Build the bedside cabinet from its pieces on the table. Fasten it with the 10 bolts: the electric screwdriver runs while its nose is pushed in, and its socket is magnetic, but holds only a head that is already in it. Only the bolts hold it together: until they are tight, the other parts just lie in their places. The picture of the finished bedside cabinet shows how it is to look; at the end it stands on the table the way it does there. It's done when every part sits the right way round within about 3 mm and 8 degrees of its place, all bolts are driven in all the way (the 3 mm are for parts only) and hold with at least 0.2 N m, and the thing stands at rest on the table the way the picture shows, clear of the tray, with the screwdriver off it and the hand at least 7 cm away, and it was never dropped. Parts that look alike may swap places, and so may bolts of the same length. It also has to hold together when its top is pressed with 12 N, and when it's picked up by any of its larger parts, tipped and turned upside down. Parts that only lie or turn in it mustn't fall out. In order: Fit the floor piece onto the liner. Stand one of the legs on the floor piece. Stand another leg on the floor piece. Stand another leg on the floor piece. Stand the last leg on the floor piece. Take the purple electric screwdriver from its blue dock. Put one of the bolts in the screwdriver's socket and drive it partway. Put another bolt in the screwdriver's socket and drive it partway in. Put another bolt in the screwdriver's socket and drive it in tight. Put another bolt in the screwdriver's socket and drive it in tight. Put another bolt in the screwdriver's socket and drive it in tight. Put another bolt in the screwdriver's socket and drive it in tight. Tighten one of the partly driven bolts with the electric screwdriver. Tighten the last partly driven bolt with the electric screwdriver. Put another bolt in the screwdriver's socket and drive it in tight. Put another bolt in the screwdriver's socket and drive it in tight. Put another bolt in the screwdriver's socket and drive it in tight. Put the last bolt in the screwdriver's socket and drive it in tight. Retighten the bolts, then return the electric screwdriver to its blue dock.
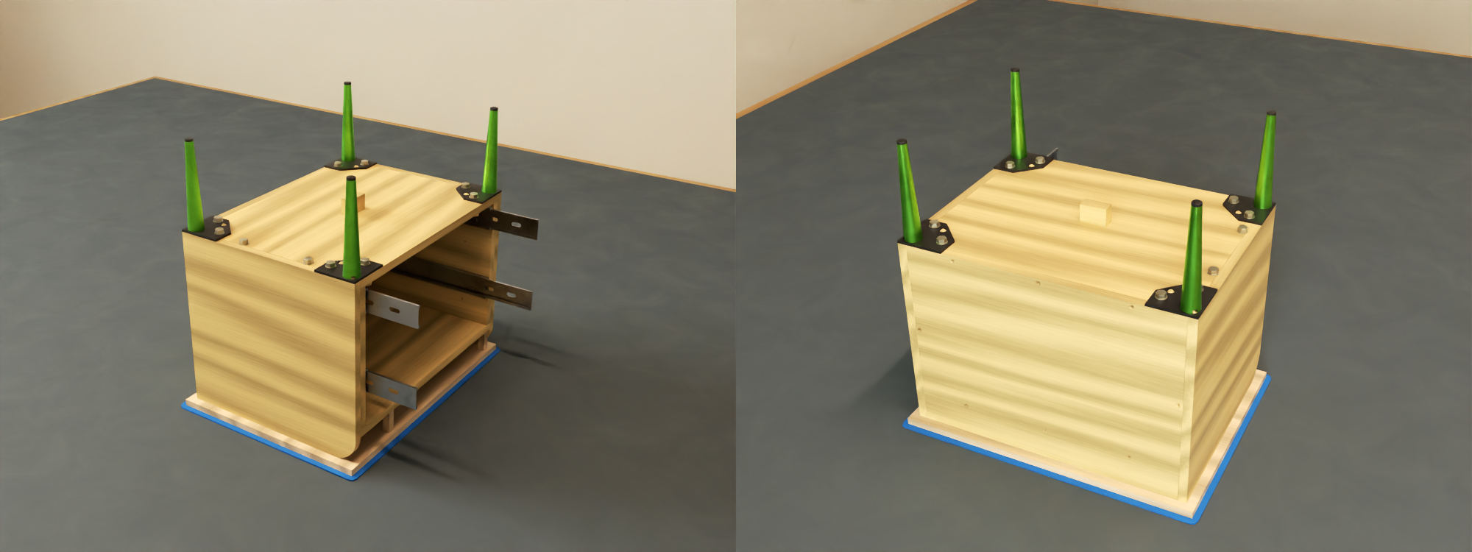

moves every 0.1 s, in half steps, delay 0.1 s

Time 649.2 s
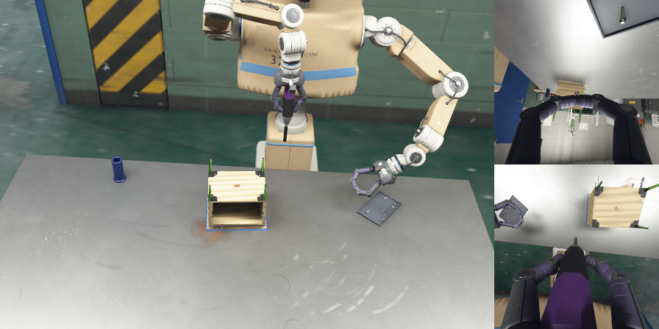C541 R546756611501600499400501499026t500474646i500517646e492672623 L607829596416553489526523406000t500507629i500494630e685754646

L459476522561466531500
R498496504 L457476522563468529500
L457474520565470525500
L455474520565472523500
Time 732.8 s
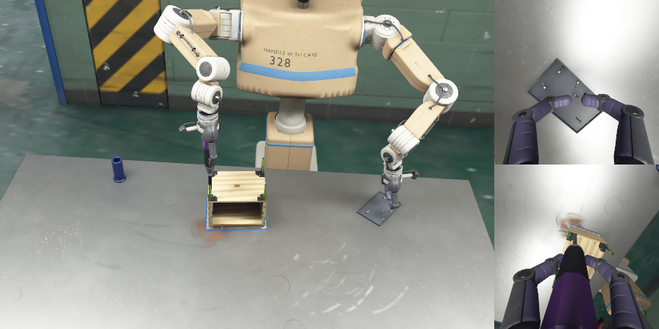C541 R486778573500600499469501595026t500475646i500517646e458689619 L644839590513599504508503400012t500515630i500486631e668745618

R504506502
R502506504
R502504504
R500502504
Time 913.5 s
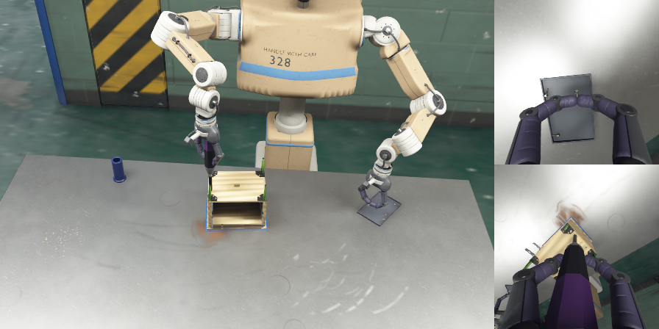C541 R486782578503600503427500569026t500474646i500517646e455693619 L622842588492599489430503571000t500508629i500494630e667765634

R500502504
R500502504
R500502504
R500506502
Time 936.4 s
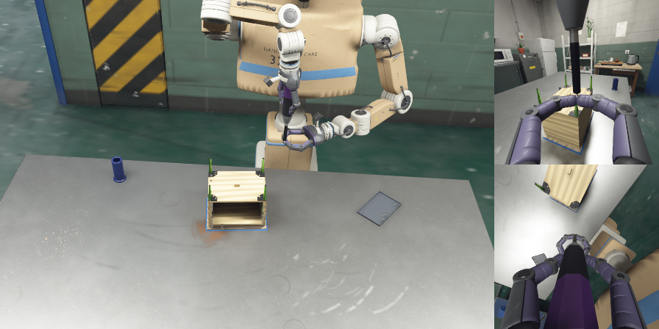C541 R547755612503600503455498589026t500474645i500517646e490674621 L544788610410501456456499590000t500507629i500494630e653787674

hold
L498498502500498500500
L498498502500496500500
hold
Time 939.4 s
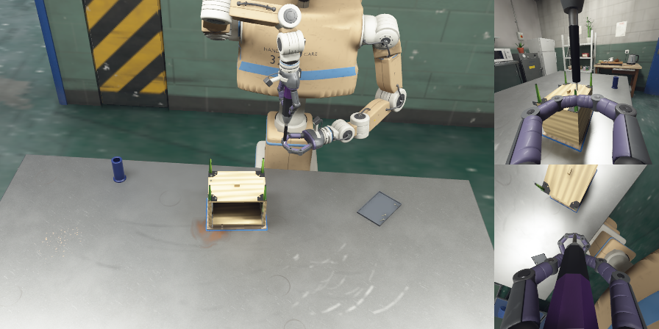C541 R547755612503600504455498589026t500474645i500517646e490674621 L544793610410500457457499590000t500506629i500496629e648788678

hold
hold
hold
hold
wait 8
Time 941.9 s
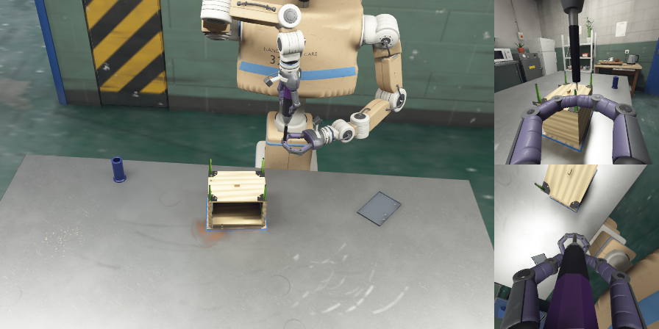C541 R547755612503600504455498589026t500474645i500517646e490674621 L544793610410500457457499590000t500506629i500496629e648788678

R490490498e492488510 L514500509i500503498
R476486493e483478517 L535504519
R451492484 L561512523t500499499i500501499
R429506475 L579518523t500501500i500498500
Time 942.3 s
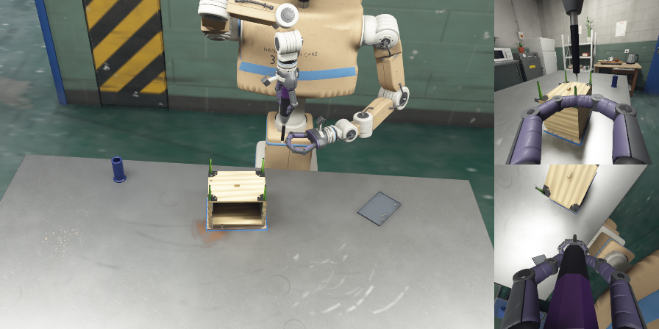C541 R544754610503600504455498589026t500474645i500517646e488672623 L549793613410501457457499590000t500506629i500496629e651787680

R419522469 L590528504t500506501i500492501
R421532469 L593534482t500504501i500494501
R437544475498502500500e456524492 L597538468t500506501i500492501
R457552484i500462476 L597536464498502498500t500503500i500496500
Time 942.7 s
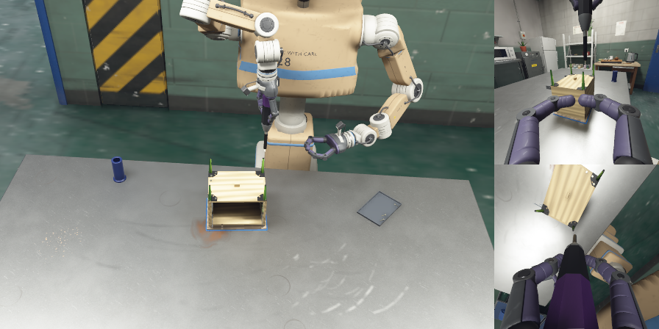C541 R529760604503600504455498589026t500474645i500517646e476674622 L568800612410501457457499590004t500511630i500490630e664781682

R480552493 L585532468483508485500t500503500i500497500
R490552496 L573526473465518469500t500502500
R494548498 L561522475448526458500
R496540500 L551518480438528455500i500499500
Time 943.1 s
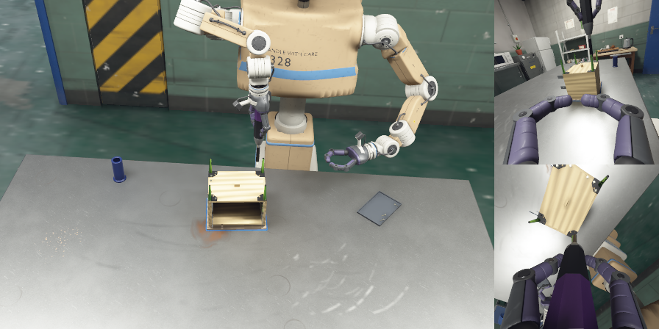C541 R525772602503600503456499590026t500474645i500517646e472681618 L585807606407507464466519592012t500515630i500486630e673775674

R498524504 L549518482430530455500
R498506504 L547516484428530461500
L549516484424532463500
L547518484425530467500
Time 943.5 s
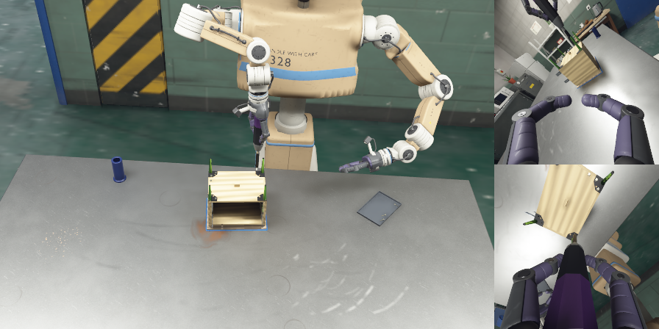C541 R525777601503600503456499590026t500474645i500517646e472685616 L595813603405520476496568574013t500515630i500486630e681767662

L549520482425532467500
L549520482425532469500
L551518482423534469500
L549518484425536469500
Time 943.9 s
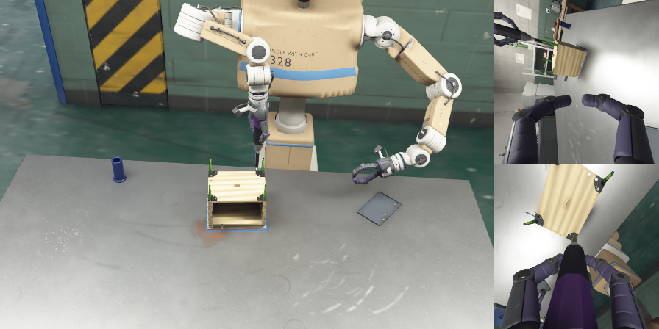C541 R525777601503600503456499590026t500474645i500517646e472685616 L606819599406531484526593526013t500515630i500485630e684760654

L547516486428538465500
L545516484430540463500
L545516484434542461500
L547516482438546459500
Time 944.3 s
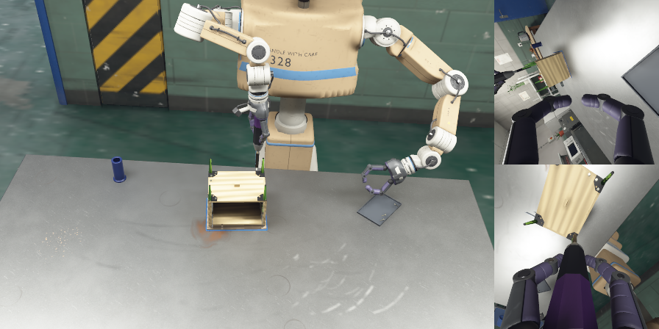C541 R525777601503600503456499590026t500474645i500517646e472685616 L617825595412546489547583469013t500515630i500485630e686754648

L543514482444548452500
L539512482450550446500
L533510487459552442500
L531510487467552435500
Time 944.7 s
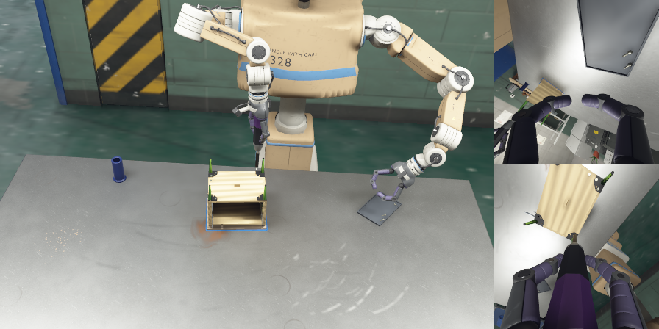C541 R525777601503600503456499590026t500474645i500517646e472685616 L628829591429570495550545426013t500515630i500485630e687747642

L526510489475550433500
L524510489481552429500
L518516489489552426500
L514524491495548426500
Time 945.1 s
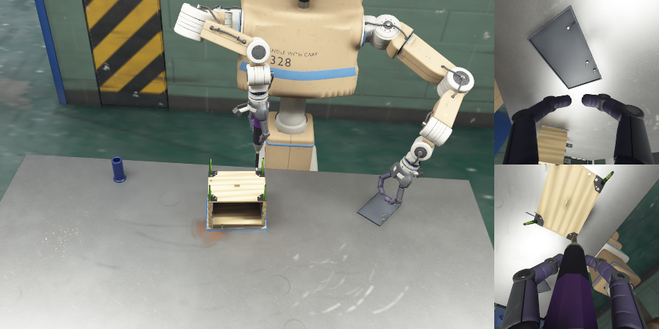C541 R525777601503600503456499590026t500474645i500517646e472685616 L636832587468595500532511406013t500515630i500485630e683742632

L504532494501540434500e402506414
L498540498504532446500e399506424
L496528500503518466500
hold
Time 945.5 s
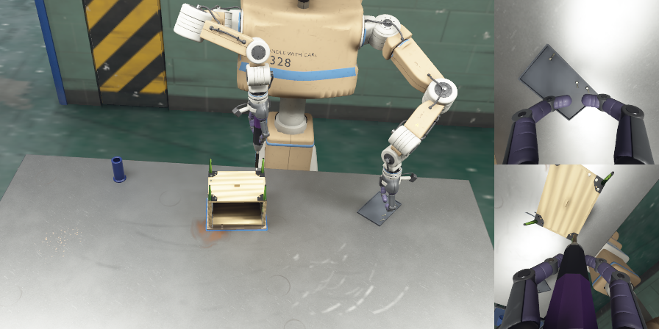C541 R524777601503600503456499590026t500474645i500517646e472685616 L639839585509600504508503400013t500515630i500485630e666743616

hold
L496500504
hold
hold
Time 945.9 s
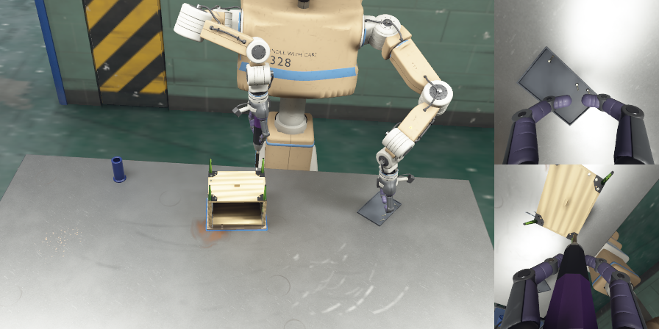C541 R525777602503600503456499590026t500474645i500517646e472684616 L639839585512599504507503400013t500515630i500485630e662744614

hold
hold
hold
hold
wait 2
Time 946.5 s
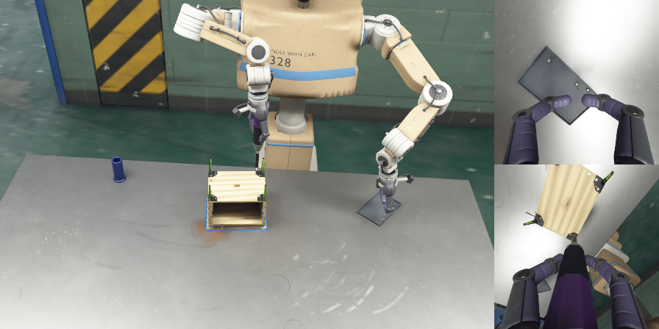C541 R524777601503600503456499590026t500474645i500517646e472685616 L638840585512599504507503400013t500515630i500485630e662744614

hold
hold
hold
hold
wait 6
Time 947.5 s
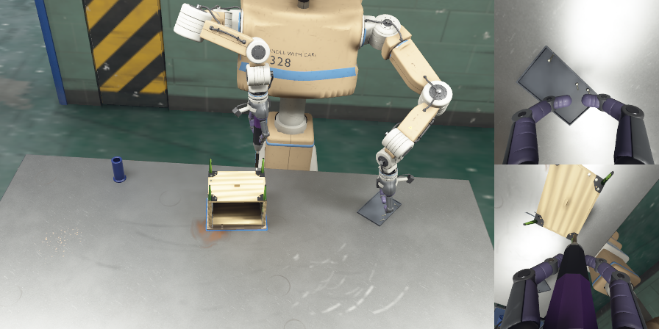C541 R524777601503600503456499590026t500474645i500517646e472685616 L638840585512599504507503400013t500515630i500485630e662744614

hold
hold
hold
hold
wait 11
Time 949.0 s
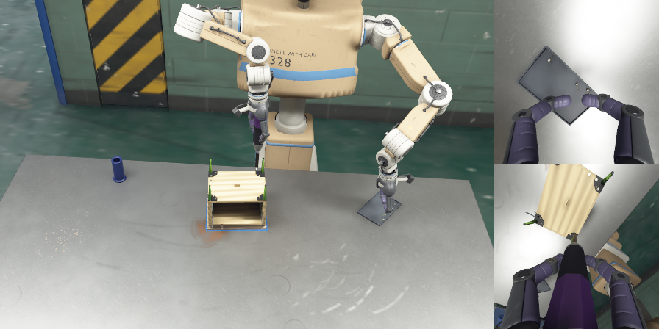C541 R524777601503600503456499590026t500474645i500517646e472685616 L638840585512599504507503400013t500515630i500485630e662744614

hold
hold
hold
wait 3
R500500504
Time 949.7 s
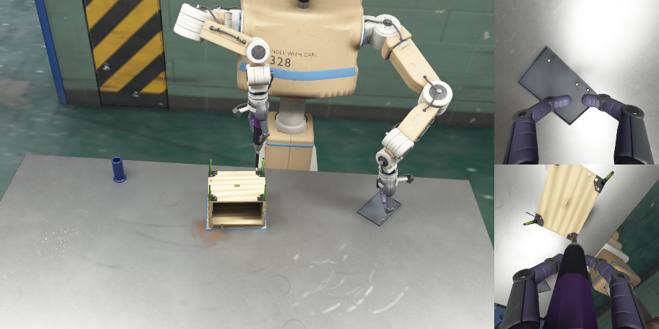C541 R524777601503600503456499590026t500474645i500517646e472685616 L638840585512599504507503400013t500515630i500485630e662744614

R502504504
R502508504
R502508504
R500506504
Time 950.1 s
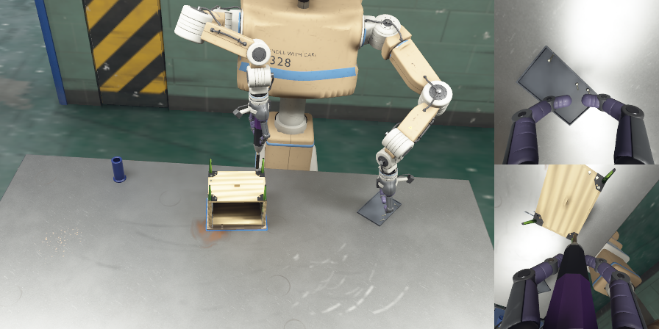C541 R525779602503600503456499590026t500474645i500517646e473685616 L638840585512599504507503400013t500515630i500485630e662744614

R500502504
R498500502
R498500502
hold
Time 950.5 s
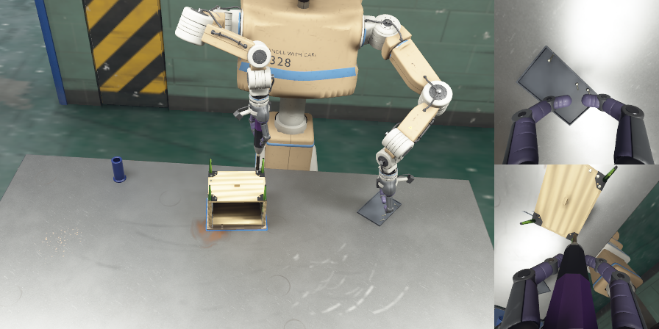C541 R525780602503600503456499590026t500474645i500517646e473687615 L638840585512599504507503400013t500515630i500485630e662744614

R500494504
R500494504
R498498504
hold
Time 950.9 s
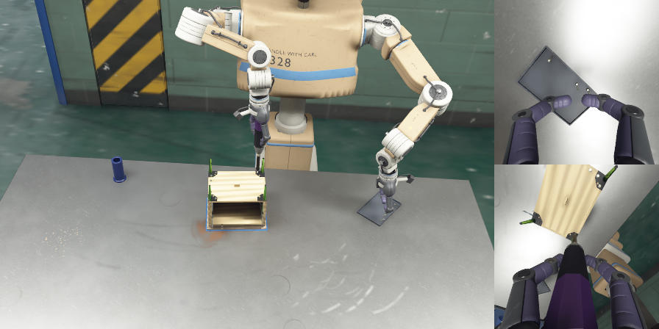C541 R525780602503600503456499590026t500474645i500517646e473687615 L638840585512599504507503400013t500515630i500485630e662744614

R496496504i500462477
hold
R496498502
R498496500
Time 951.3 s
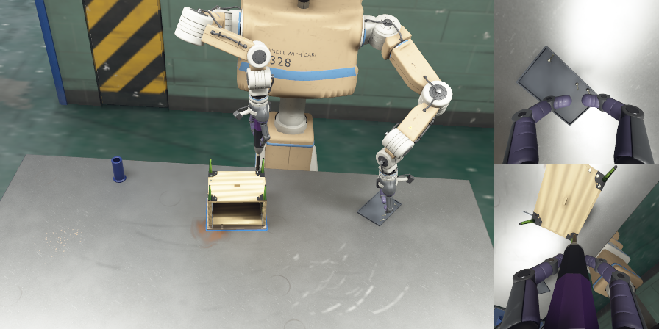C541 R525781602503600503456499590026t500474645i500517646e473687615 L638840585512599504507503400013t500515630i500485630e662744614

R498494500
R500496500
R500498500
R500498502
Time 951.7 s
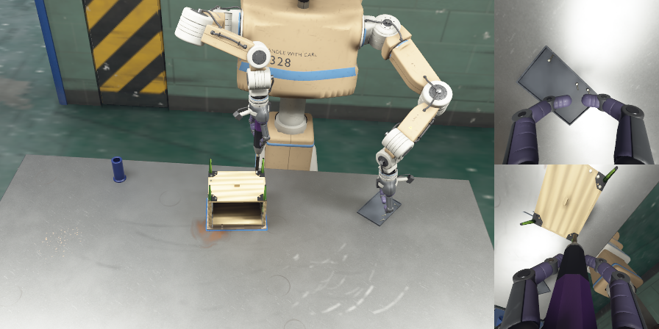C541 R525781601503600503456499590026t500474645i500517646e473687615 L638840585512599504507503400013t500515630i500485630e662744614

R500496504
hold
R500498506
R498496506
R498494506
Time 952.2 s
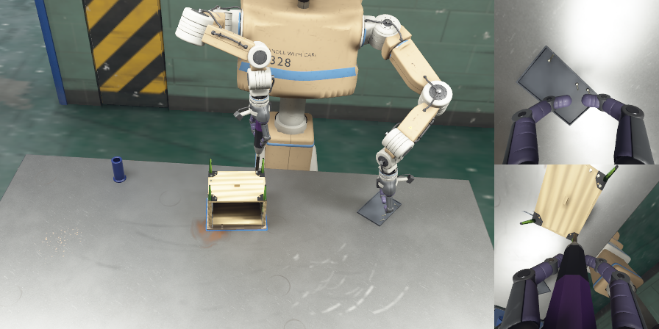C541 R526781602503600503456499590026t500474645i500517646e473687615 L638840585512599504507503400013t500515630i500485630e662744614

R496496504
R496498502
hold
R498494500
